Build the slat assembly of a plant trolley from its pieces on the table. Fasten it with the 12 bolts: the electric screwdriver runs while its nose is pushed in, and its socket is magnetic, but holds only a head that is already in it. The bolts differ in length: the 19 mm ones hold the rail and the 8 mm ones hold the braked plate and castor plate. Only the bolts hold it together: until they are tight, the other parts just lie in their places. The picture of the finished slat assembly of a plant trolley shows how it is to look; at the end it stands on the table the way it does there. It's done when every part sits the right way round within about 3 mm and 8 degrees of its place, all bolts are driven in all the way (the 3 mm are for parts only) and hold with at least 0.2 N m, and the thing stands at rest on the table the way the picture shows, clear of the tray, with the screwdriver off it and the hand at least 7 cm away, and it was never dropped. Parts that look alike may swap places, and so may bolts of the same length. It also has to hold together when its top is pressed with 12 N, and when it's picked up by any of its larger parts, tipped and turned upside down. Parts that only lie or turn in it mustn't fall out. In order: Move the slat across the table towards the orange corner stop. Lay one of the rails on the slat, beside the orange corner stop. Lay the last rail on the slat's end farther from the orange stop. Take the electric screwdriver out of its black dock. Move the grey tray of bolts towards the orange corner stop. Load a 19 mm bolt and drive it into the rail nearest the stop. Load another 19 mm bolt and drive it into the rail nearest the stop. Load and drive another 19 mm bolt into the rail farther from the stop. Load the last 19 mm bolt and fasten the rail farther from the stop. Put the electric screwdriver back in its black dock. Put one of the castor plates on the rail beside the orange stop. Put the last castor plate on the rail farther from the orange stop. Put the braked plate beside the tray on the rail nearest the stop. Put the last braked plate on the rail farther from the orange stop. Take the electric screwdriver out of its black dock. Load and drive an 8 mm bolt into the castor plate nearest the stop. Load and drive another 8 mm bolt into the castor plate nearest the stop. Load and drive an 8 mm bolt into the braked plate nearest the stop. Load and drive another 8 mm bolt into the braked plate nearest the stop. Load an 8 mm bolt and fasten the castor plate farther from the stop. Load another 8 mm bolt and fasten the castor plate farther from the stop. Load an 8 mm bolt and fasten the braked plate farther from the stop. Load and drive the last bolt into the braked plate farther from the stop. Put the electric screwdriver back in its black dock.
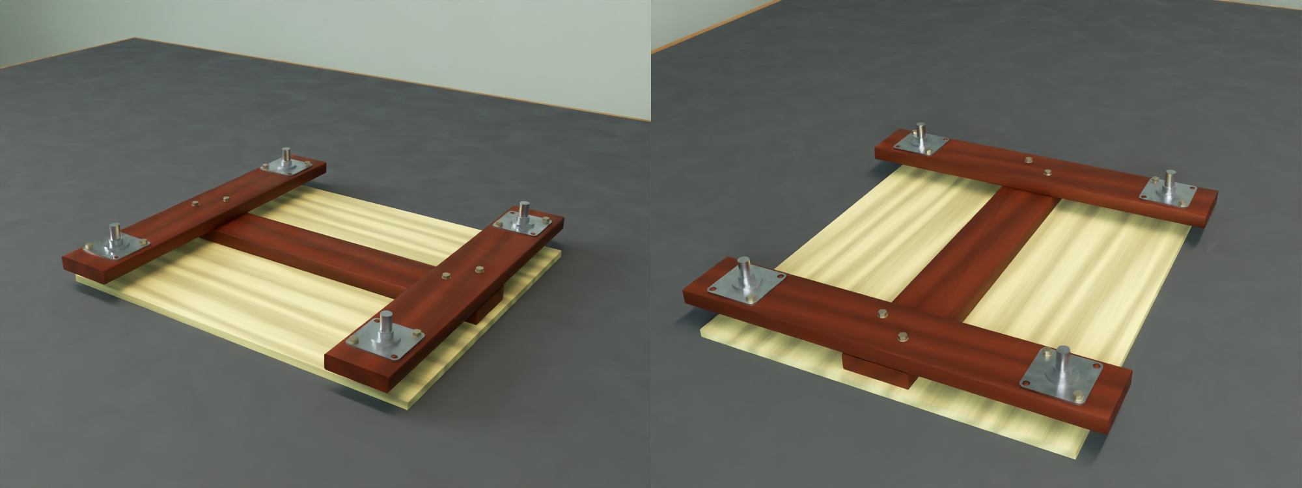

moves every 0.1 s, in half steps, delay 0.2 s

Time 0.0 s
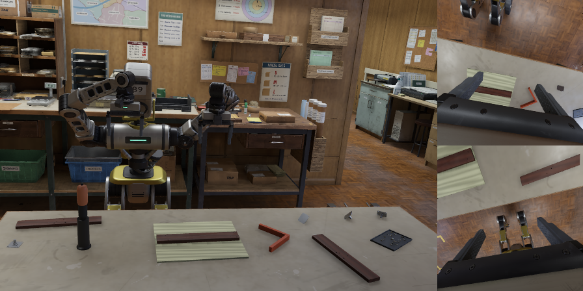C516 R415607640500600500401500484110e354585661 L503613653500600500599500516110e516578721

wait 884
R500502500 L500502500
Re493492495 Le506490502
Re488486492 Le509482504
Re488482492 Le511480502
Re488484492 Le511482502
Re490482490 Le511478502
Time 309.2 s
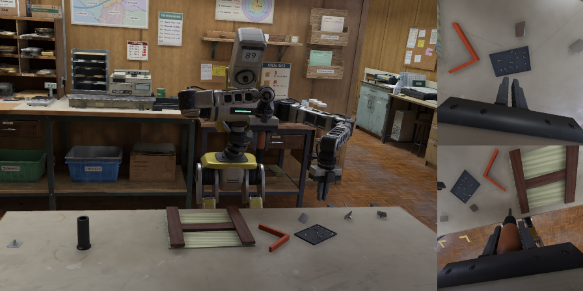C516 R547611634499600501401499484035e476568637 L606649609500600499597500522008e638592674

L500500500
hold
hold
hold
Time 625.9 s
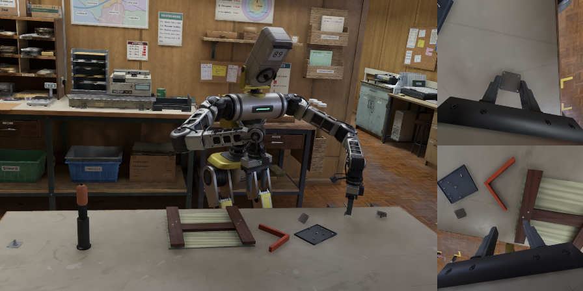C516 R546643612512599507415514450043e472604629 L650678651500600498535502594039e659611722

R585486514532500449500 L450458471463540497500
R582482515529500450492 L438466460455548496500
R573482514526500455500 L431472460450554495500
R561486513523500460500 L433474464449554497500
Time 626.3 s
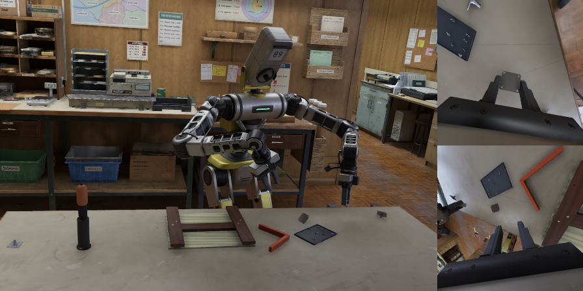C516 R563641615545585528427553457024e474610629 L642668646499597476556520580039e662608728

R538492509512502475500 L455482477467534499500e509492518
R514498505504502491500 L482492490488512499500e510470500
Le510460490
L502502501500500500500e508458491
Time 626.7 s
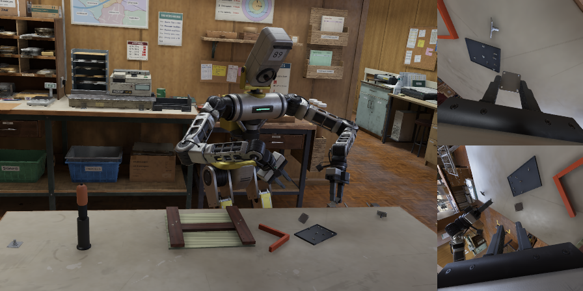C516 R574638617563568537441573466024e477617631 L631664640491586451577538551039e664609733

L502502501e507460490
R498500499500500500503 Le506460487
R504500501502500497500 L481492489488514499500e505474493
R513494502506500492495 L450480473466536496500
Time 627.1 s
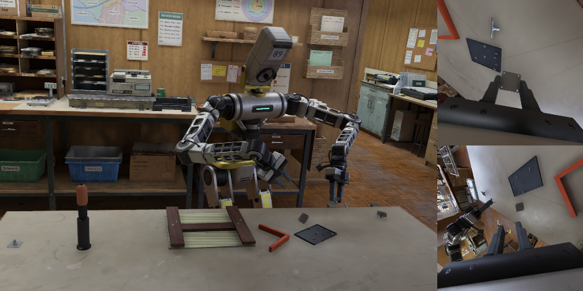C516 R574638617563568537441573466024e477616631 L631664640491586450577538551039e666600731

R513494502506500492500 L433472464452552496500
L427470462447556496500
L427468465447556496500
R500500500 L424470470447556496500e495486475
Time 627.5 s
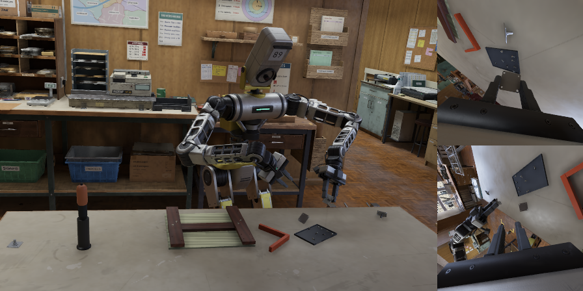C516 R576637617566564539445577468023e478618631 L620659634476572435588545517039e666599731

L424468473447554496500
L426470474447554496500e477438424
L428470475447554496500
L427470479447556496500
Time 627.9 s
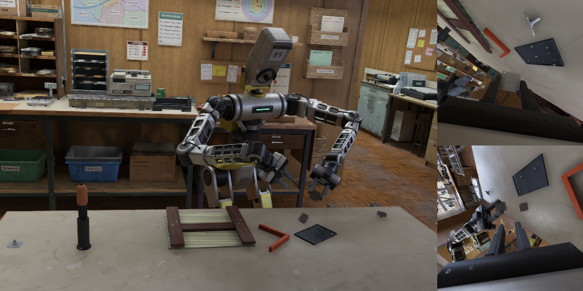C516 R576637617566564539445577468023e478618631 L604653628449545427586537464039e665596725

L432472483452552496500
L439472483456548497500
L451478486466536496500
L467486492478524500500
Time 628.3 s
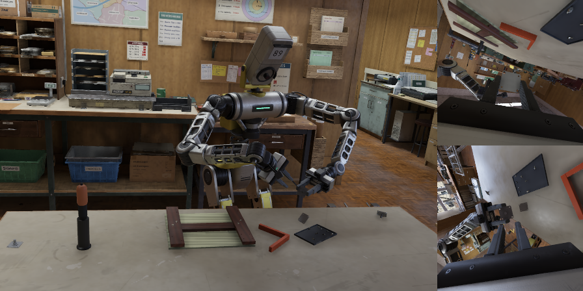C516 R576637617566564539445577468023e478617632 L589647623423522440563513424039e657590709

L481492496487512501500
hold
hold
hold
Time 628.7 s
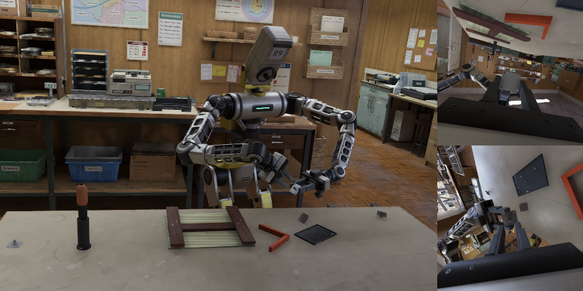C516 R576637617566564539445577468023e478617632 L583644622415515450551500414039e651592702

hold
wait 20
R503502502
R508504503
R514510507500498500500
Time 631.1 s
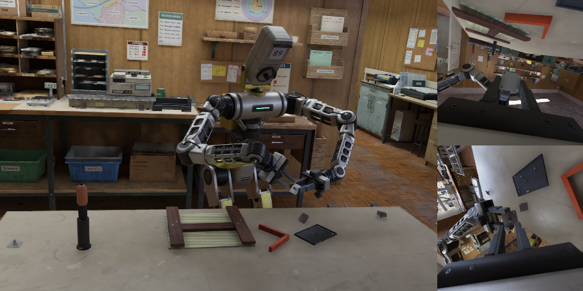C516 R576637617566564539445577468023e478617632 L583644622415515450551501414039e651592702

R519516511499498502500
R521520512
R520520514
R518518512
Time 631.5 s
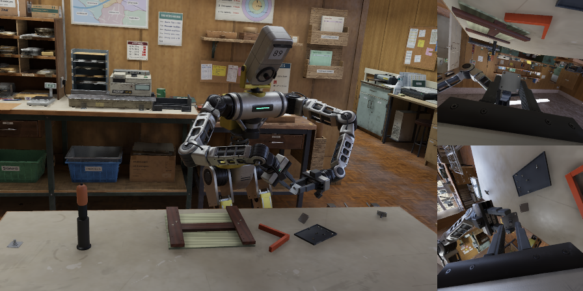C516 R579640619566564540445577467023e481618632 L583644622415515450551501414039e651592702

R513512509497498501500
R507506505
R503502502500500500500
hold
